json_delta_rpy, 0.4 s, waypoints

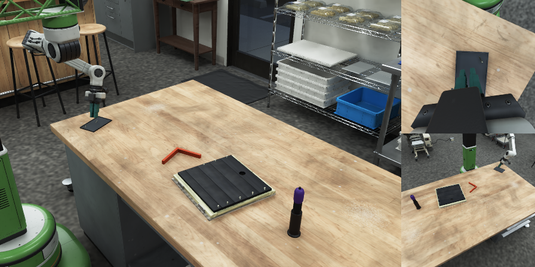R 498 186 62, -32 -22 -92, -58 82 0, 11. Base. Camera -328 -1723 1077, 55 68 -49, 77 -63 -1

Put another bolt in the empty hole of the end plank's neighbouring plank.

{"arm": {"position": {"x": -2.3, "y": 8.7, "z": -1.0}, "rotation": {"roll": -0.4, "pitch": 0.5, "yaw": 0.0}}, "base": {"forward": 0.0, "left": 0.2, "turn_left": 0.0}}
